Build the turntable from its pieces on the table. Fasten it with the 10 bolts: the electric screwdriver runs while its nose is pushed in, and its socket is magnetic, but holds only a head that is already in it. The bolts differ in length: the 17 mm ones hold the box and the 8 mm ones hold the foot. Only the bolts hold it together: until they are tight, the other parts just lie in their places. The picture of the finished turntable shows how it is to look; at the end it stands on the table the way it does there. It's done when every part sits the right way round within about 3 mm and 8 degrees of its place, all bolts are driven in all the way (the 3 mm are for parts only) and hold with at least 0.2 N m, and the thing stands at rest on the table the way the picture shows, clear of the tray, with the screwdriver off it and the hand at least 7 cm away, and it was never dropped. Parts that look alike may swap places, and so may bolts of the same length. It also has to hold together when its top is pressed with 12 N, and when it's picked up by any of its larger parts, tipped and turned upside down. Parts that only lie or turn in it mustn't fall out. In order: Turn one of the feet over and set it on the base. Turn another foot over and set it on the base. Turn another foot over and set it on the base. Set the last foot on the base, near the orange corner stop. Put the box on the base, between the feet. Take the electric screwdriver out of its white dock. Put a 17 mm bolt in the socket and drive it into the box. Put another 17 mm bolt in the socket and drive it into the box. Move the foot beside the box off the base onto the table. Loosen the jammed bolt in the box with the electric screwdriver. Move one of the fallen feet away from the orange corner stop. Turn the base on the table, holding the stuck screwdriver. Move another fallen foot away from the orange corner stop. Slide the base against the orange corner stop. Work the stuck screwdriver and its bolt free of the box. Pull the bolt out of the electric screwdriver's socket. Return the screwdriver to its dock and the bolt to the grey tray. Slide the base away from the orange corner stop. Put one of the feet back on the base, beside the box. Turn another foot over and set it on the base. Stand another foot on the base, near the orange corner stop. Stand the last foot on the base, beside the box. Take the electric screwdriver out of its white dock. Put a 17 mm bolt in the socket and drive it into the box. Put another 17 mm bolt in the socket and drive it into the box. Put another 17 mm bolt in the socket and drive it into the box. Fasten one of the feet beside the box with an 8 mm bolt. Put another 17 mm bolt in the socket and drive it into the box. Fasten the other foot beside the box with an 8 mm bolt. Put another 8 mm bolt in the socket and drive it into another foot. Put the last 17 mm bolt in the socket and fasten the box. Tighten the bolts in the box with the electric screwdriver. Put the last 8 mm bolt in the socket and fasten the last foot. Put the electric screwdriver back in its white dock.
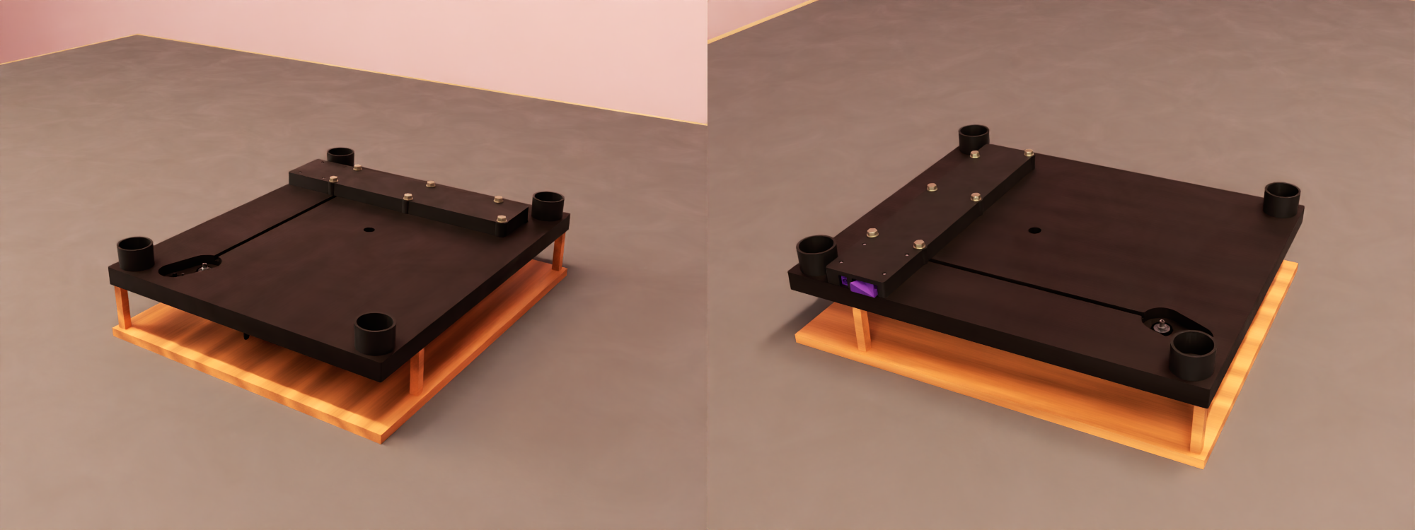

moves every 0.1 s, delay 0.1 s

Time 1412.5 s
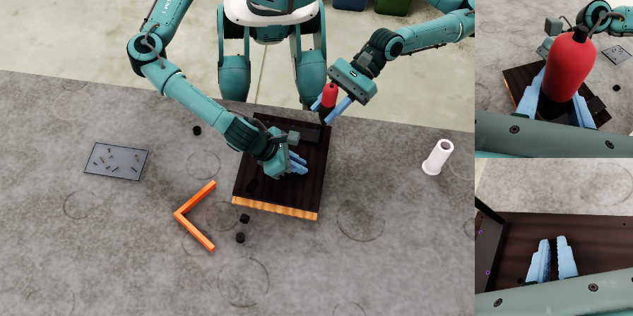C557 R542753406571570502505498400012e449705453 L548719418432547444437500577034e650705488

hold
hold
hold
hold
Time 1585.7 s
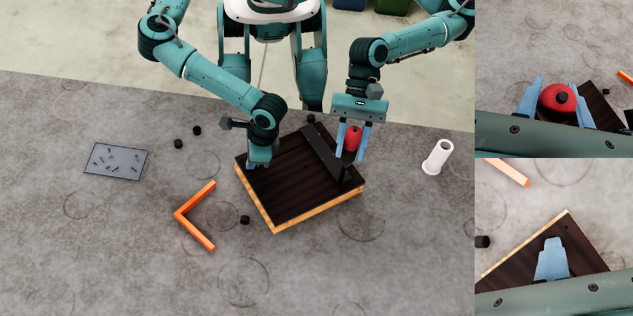C557 R510754406483599501496498600000e457689449 L561712384484566427403504524034e628690468

hold
hold
hold
hold
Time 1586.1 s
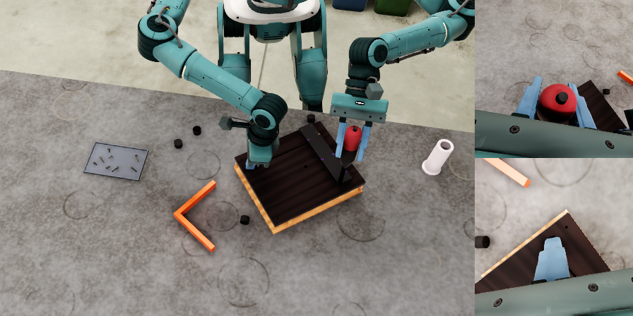C557 R510754406483599501496498600000e457689449 L561712384484566427403504524034e628690468

hold
hold
hold
hold
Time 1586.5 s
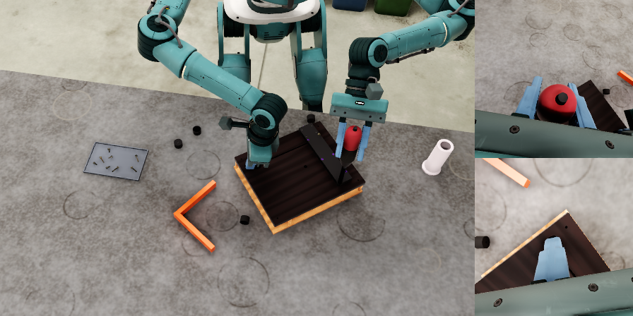C557 R510754406483599501497498600000e457689449 L561712384484566427403504525034e628690468

hold
hold
L506501496
R495508500
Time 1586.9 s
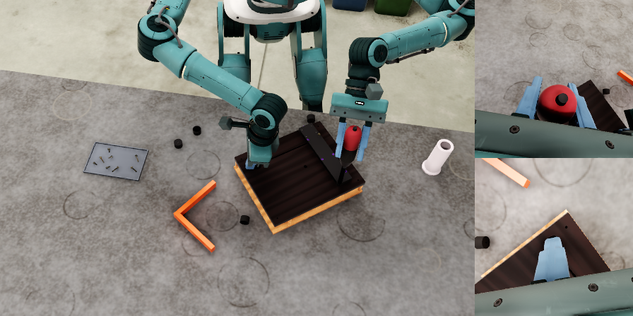C557 R510754406483599501497498600000e457689449 L560712384484567427403504525034e628690468

R496505500
hold
hold
hold
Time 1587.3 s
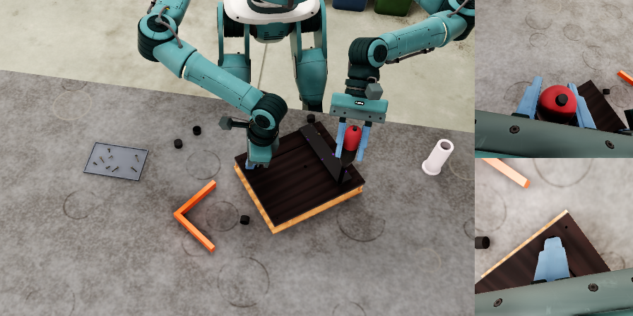C557 R510754406483599501497498600000e457689449 L560712384485566427403504524034e628690468

hold
hold
hold
hold
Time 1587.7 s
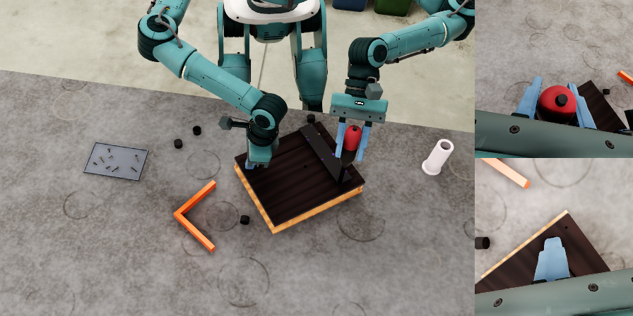C557 R510754406483598501497498600000e457689449 L560712384485566427403504524034e628690468

R496508500
R497506500
R497505500
hold
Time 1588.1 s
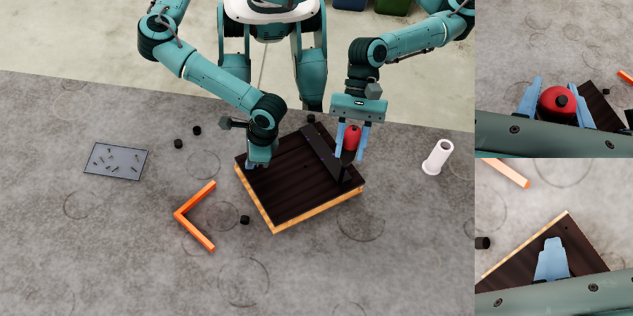C557 R509754406483598501497498600000e457689449 L560712384485566427403504524034e628690468

hold
R497508500
R497505500
hold
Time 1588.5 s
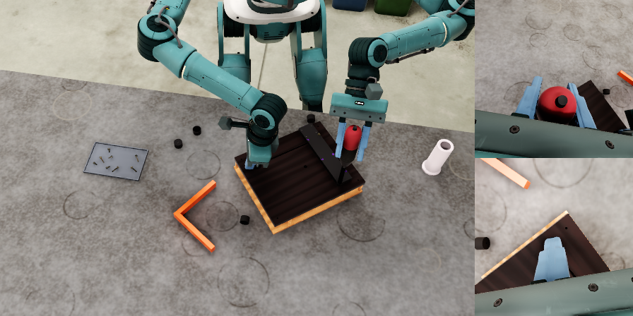C557 R509754406483598501497498600000e457689449 L560712384484566427403504524034e628690468

R497508500
R497505500
hold
hold
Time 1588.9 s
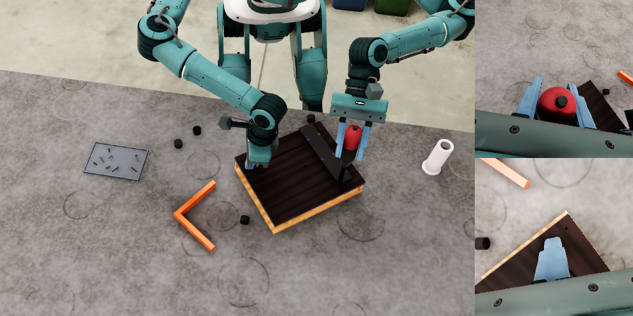C557 R509754406483598501497498600000e457689450 L560712384485566427403504524034e628690468

hold
hold
R498505500 L505501498500500499500
L504500499499500499500
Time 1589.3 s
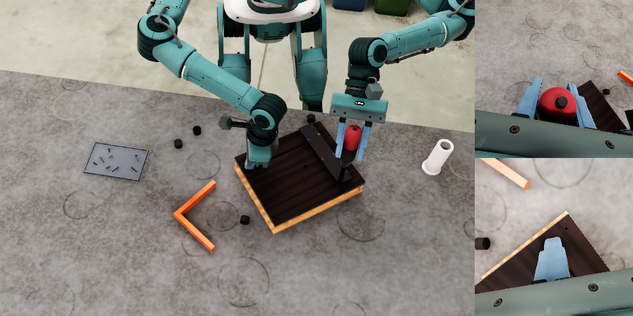C557 R509754406483598502497498600000e457689450 L560712384485566427403505524034e628690468

R499506499 L503500499499499498500
L502501500499499498500
hold
hold
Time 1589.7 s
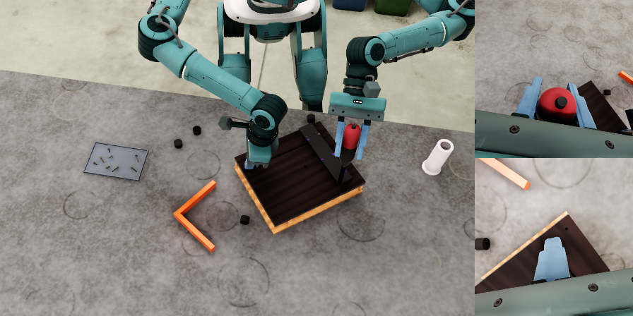C557 R509754406482598502497498600000e458689449 L560712385486565425403506524034e628690468

hold
L503501499
hold
hold
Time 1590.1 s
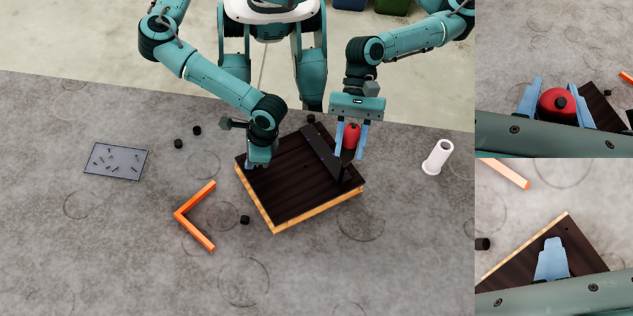C557 R509754406482598502497497600000e458689449 L560712385486564425403507524034e628690468

hold
hold
hold
hold
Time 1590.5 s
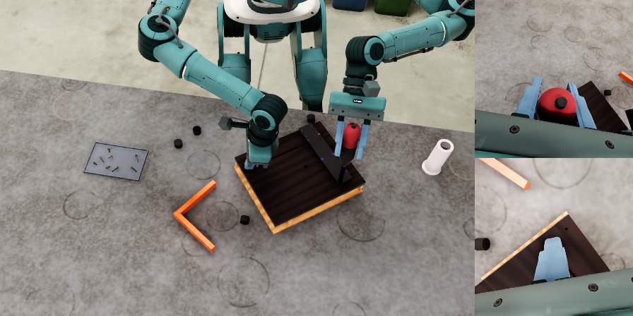C557 R509754406482598502497497600000e458689449 L560712385486565425403506524034e628690468

hold
hold
hold
hold
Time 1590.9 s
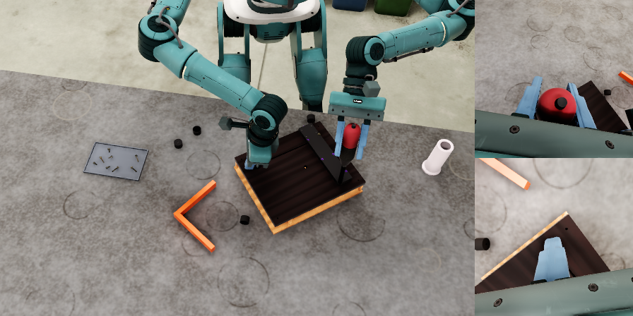C557 R509754406482598502497497600000e458689449 L560712385486565425403507524034e628690468

hold
hold
hold
hold
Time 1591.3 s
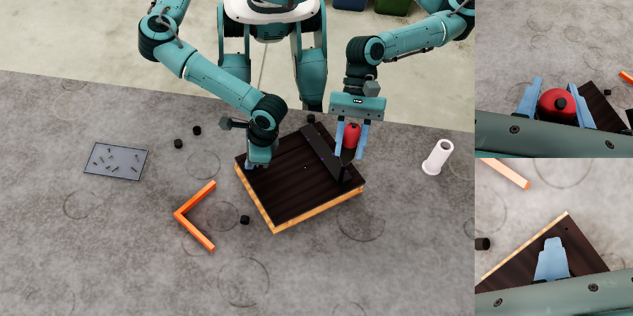C557 R509754406482598502497497600000e458689449 L560712385486565425403506524034e628690468

hold
L503501498500500499500
hold
hold
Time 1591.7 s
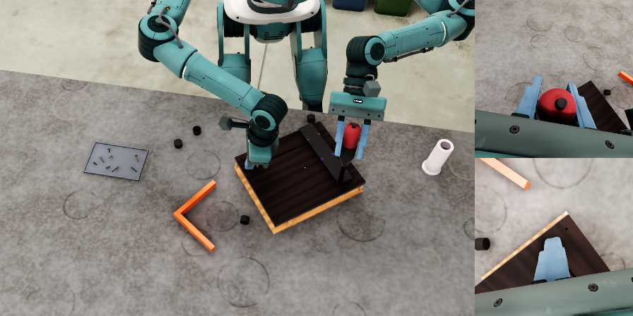C557 R509754406482598502497498600000e458689449 L560712385486565425403506524034e628690468

hold
L502501499
R500506499 L501501499500500498500
L501501499499500498500
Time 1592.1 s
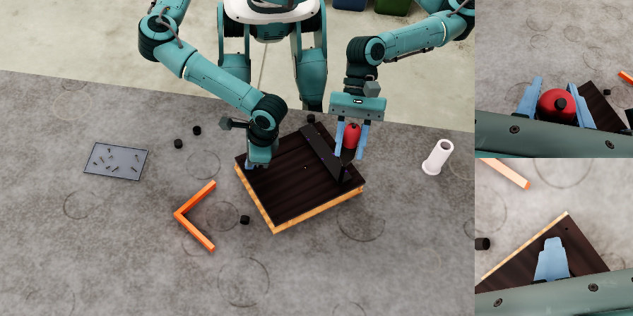C557 R509754406482598502497497600000e458689449 L560712385486565425403507524034e628690468

R500505499 L500501500499500498500
R501505499
L500501499
hold
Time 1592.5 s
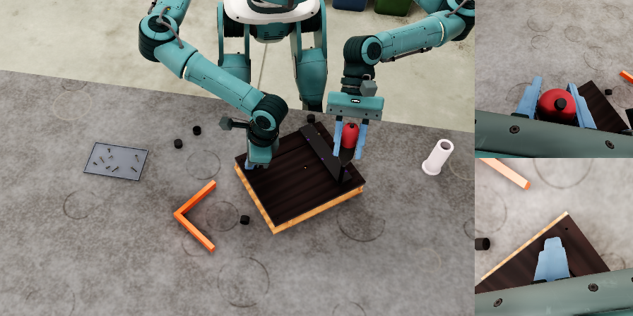C557 R509754406482598502497497600000e458689449 L559712385487565425403509524034e627690468

hold
hold
hold
hold
